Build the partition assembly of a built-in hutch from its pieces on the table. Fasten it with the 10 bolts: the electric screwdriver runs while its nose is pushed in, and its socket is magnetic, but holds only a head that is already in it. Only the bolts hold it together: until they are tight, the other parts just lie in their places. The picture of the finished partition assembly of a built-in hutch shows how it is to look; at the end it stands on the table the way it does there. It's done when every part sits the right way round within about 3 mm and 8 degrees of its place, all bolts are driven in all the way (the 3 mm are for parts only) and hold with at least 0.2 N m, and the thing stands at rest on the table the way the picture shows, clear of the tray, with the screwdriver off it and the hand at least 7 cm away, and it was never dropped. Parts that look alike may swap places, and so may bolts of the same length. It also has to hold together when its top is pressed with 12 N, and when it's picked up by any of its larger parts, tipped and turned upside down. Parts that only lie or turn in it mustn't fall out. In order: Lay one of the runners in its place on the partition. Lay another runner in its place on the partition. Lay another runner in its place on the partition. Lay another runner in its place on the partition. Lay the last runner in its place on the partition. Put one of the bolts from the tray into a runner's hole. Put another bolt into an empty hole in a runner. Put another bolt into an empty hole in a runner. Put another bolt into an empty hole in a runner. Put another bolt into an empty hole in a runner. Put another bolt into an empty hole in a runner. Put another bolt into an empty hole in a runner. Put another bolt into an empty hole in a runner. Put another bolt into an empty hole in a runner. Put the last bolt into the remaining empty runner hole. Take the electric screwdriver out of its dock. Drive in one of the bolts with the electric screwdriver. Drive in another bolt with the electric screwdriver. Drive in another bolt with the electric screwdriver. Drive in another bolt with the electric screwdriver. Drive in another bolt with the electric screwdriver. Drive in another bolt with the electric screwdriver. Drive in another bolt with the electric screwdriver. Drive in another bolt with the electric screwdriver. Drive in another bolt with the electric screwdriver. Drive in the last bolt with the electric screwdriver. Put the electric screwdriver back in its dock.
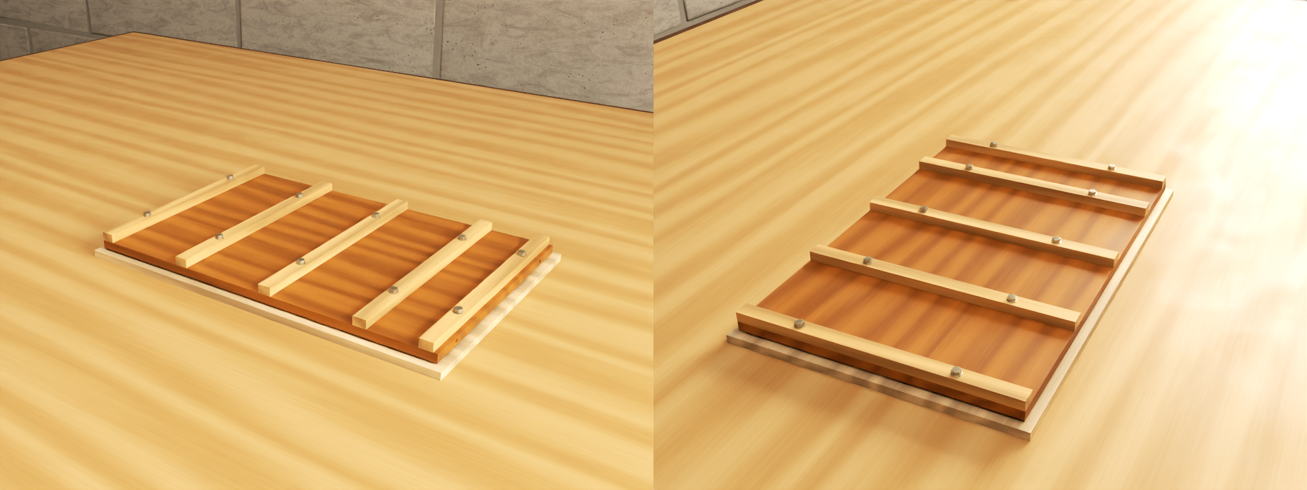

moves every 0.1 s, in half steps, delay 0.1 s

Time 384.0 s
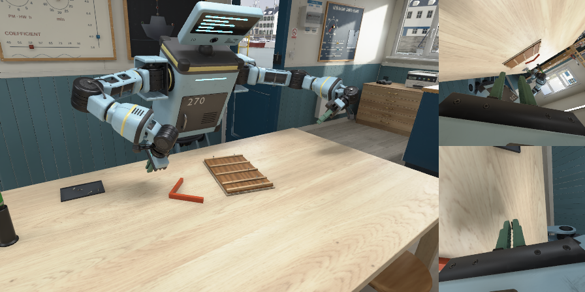C521 R430624495457579543451439563006e383548484 L623591572424557469487440421028e609549641

R572500514519476478500
R572500514519476478500
R572500514519476478500e556506480
R570498513519476478500
R570496513517476477500
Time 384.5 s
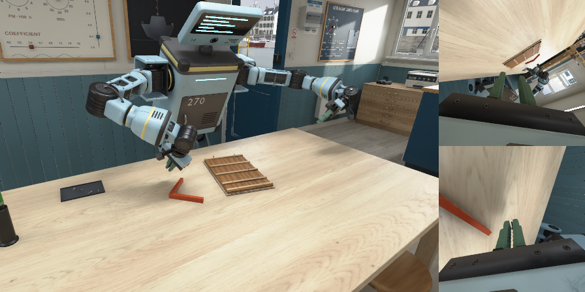C521 R448624499462579548430442540006e398550478 L623591572424557469487440421028e609549641

R572498514517476477500
R574500515517476477500
R577498514517478477500
R577498514515478476500
R575500513516476475500
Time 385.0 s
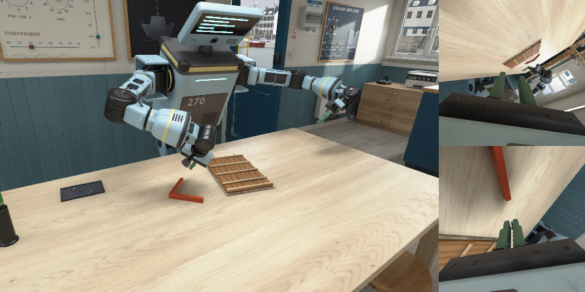C521 R468623502467578553412454513006e414554475 L624591572424557469487440421028e609549641

R572500514516476475500
R571500516514476474500
R573498517514478474500
R574498515513478475500e561512510
R575502513513476475500
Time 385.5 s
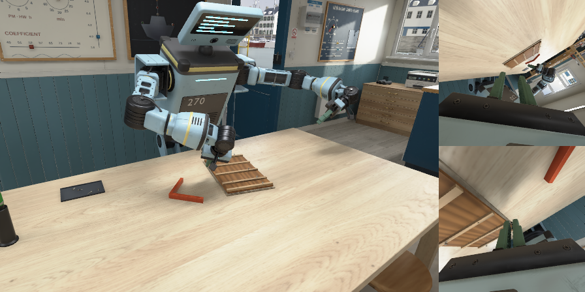C521 R491623507473577558404479484006e429559476 L623591572424557469487440421028e609549641

R570510513513478475500
R560518512511482479500
R544522508507488483500
R526528507504492488500
R512526504
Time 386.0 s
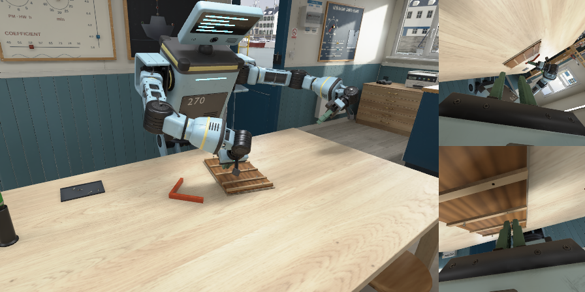C521 R507627510478575562406500466006e444565480 L624591572424557469487440421028e609549641

R503522499
R501514498
R500506500
hold
hold
hold
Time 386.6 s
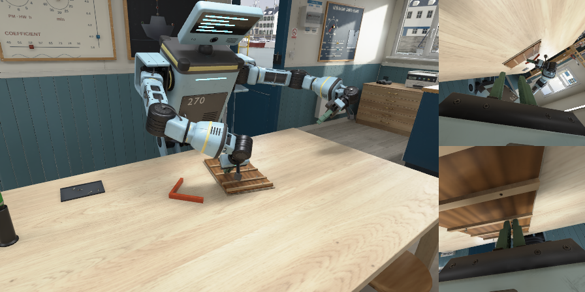C521 R508631510478576562406501466006e446567482 L623591572424557469487440421028e609549641

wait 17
R500504500
R500506500
R500506500
R500506500
hold
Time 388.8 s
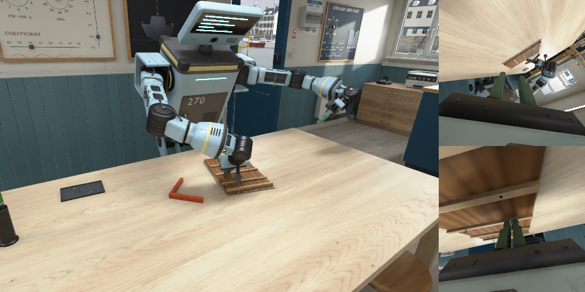C521 R508632510478575562406501466006e446568482 L623591572424557469487440421028e609549641

hold
R502502501
hold
R501502503
R499502502
R497502501
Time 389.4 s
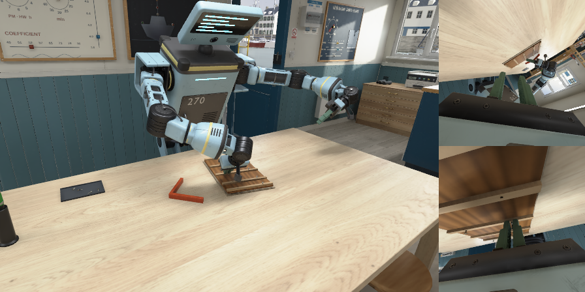C521 R508632510478575562406501465006e446568482 L623591572424557469487440421028e609549641

hold
R498502499
R499502497
hold
R501504498
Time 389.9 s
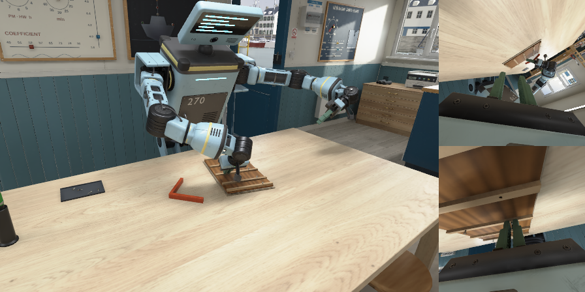C521 R507632510478575562406501466006e446568482 L623591573424557469487440421028e609549641

R502502501
hold
hold
R500500500
hold
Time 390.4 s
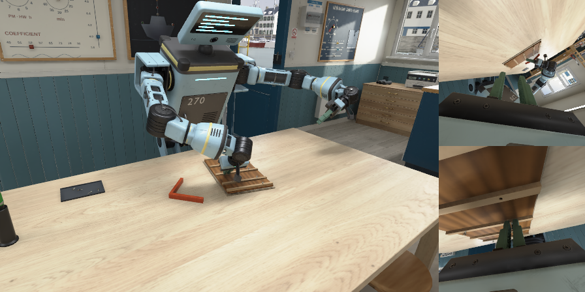C521 R507633510478575562406501465006e446568482 L623591572424557469487440421028e609549641

R500502500
R500504500
R500504500
hold
hold
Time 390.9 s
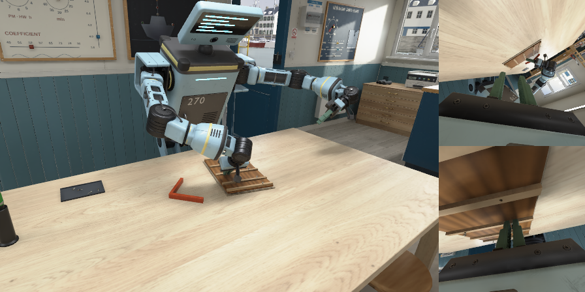C521 R507633510478575562406501466006e446568482 L624591572424557469487440421028e609549641

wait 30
R500500500500500500515
R500500500500500500507
hold
R500498500
R500494500
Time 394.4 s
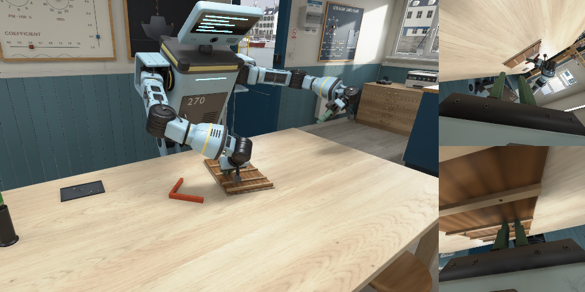C521 R507633510478575562406501466013e446568482 L623591572424557469487440421028e609549641

R499482497
R495468493498500499517
R485462474495498497500
R474462452488498496500
R457474432482500495500
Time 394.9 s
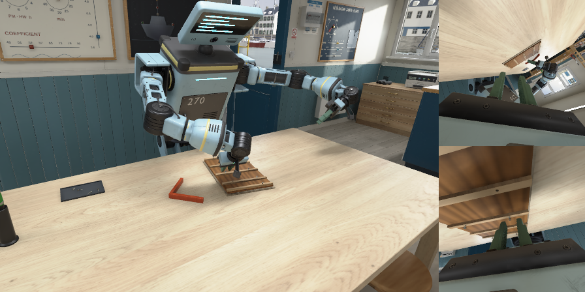C521 R506628508479577560406501465029e443565480 L624591573424557469487440421028e609549641

R444488415479500493500
R436500411477500492500
R436504413475498491500
R430506419475498491500e425472491
R428504423475498491500
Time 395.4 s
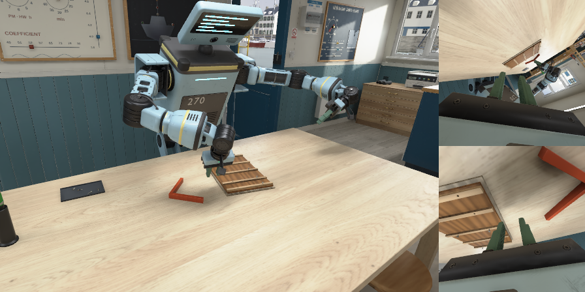C521 R493624488484588546406501465030e426557476 L623591572424557469487440421028e609549641

R428502432475498491500
R427500438475500491500
R425502446475500491500
R425502453475498491500
R424504459475498491500
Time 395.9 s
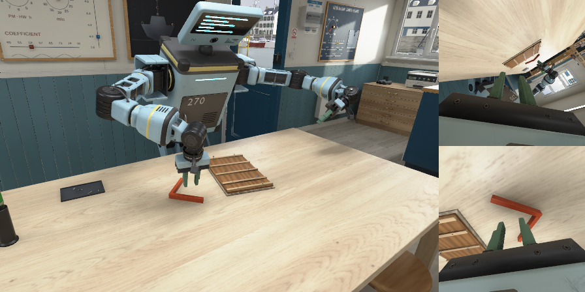C521 R473625468491597523407500464030e404552477 L624591572424557469487440421028e609549641

R421504462473500490500
R419504470475500491500
R419504477475500491500
R420502484476500489500
R418500492476498489500
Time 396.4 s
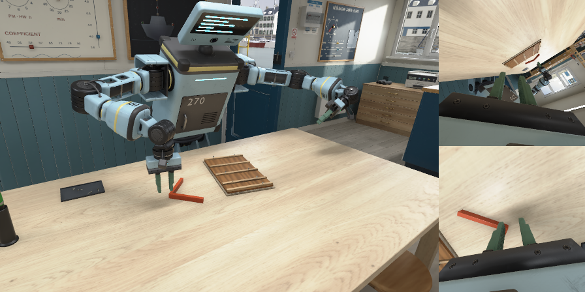C521 R449626458501600497407500463030e380549486 L623591572424557469487440421028e609549641

R417500498475498491500
R417498503475500491500
R415496511473500490500
R411498518476500489500
R410500524476498489500e433476603
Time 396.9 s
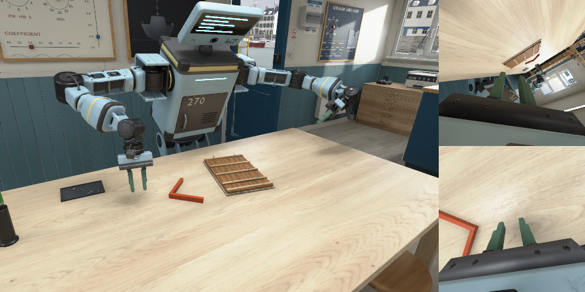C521 R429626457510597476408500462030e357545506 L624591572424557469487440421028e609549641

R408500528475498491500
R409500535476500489500
R406502540476500489500e460472621
R407506545476500489500
R414508547478498490500
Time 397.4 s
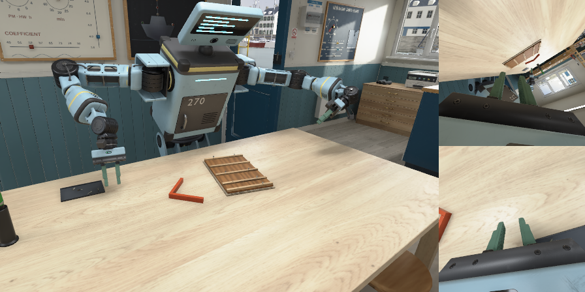C521 R401626466520586453408499461030e342537537 L624591572424557469487440421028e609549641

R430516542481498492500
R452526533487500495500
R475530521e497534544
R490526506498500499500
R497520501
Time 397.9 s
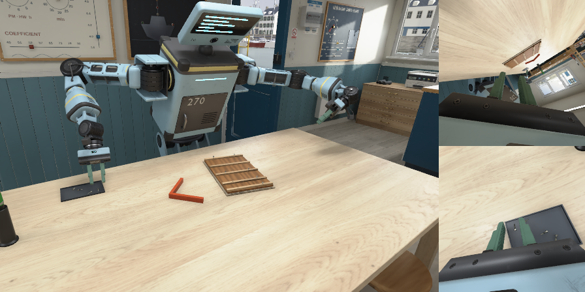C521 R385631476525577441408499460030e339540559 L623591573424557469487440421028e609549641

R500512500
hold
hold
hold
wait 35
R500502500500502500483
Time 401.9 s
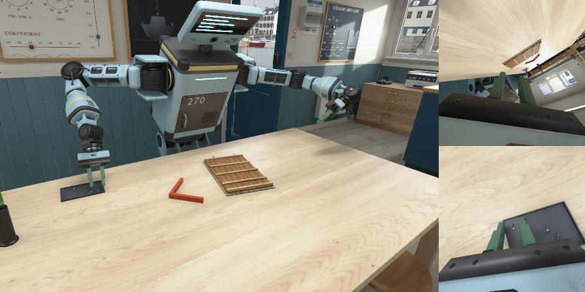C521 R384633476525576441408499460030e339543560 L623591572424557469487440421028e609549641

R500504500500506500500
R500506500500506500500
R500510500500504500500
R500510500
R500508500
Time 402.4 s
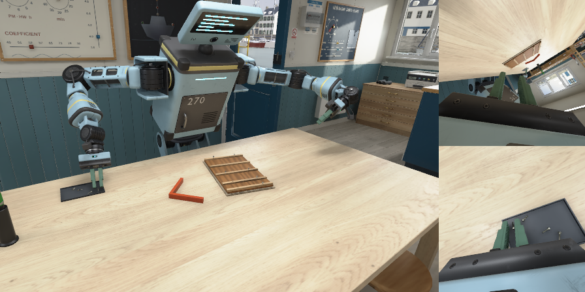C521 R384635476523576440407500464013e339546561 L623591572424557469487440421028e609549641

R500508500
R500506500
R500504500
hold
hold
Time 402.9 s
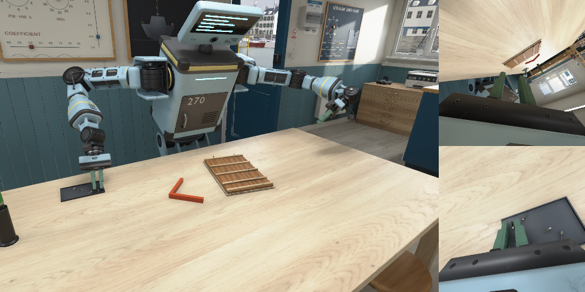C521 R384637476523576440407500464013e339548561 L623591572424557469487440421028e609549641

R500500500500500500487
hold
hold
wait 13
R501496498
R501486498
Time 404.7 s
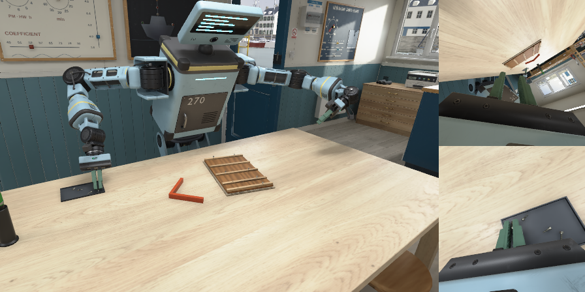C521 R384637476523576440407500464006e339548561 L623591572424557469487440421028e609549641

R504472497
R512462495504500502500
R532458488507500504500
R556460480512500504500
R580470473516500504500
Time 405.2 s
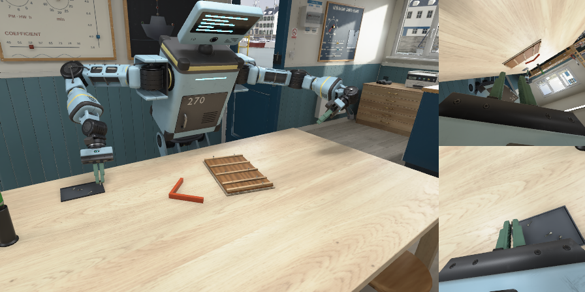C521 R389628474522579443407499464006e339542558 L623591573424557469487440421028e609549641

R599484472521500507500
R602494475522500510500
R601500482520500509500
R599502485521500507500
R597502489523500508500
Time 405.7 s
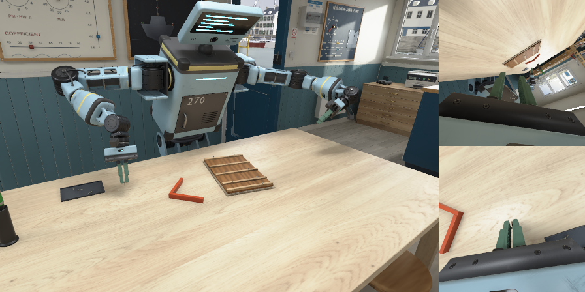C521 R416625468516590459407500464006e344544529 L623591572424557469487440421028e609549641

R597500493523500508500
R596502499523500508500
R593502505521498507500
R590500510520498509500
R590500514522500510500e594496423
